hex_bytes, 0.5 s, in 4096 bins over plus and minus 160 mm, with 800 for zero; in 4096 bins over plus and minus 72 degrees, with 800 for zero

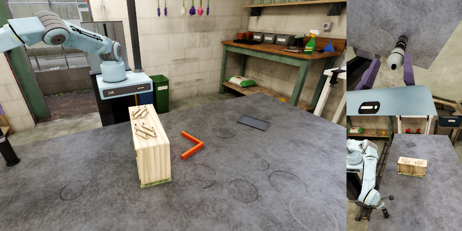R -683 303 563, 21 97 -16, -59 0 -81, 54. Base. Camera 521, -1 48 88, 100 2 0

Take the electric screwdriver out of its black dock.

7C07E69168008008003E9800800800
